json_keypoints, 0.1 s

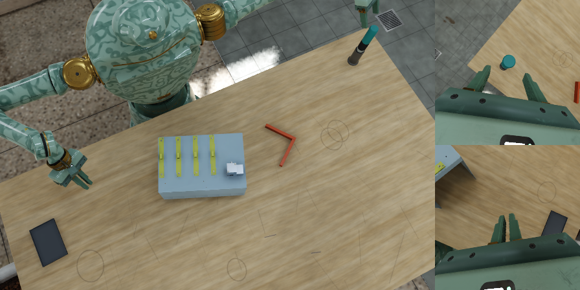R 445 -366 213, 46 15 -87, 60 -78 18, 9. L 318 795 268, 40 22 -89, 46 -89 -1, 70. Base. Camera 864 -83 1384, -29 13 -95, 43 90 0
{"right": {"points": [389.7, -383.8, 317.4, 436.4, -354.5, 209.9, 453.8, -377.0, 215.2]}, "left": {"points": [270.2, 769.1, 375.0, 338.9, 755.0, 267.8, 297.5, 834.8, 268.5]}, "base": [0.0, 0.0, 0.000]}

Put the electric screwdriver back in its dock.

{"done": true}
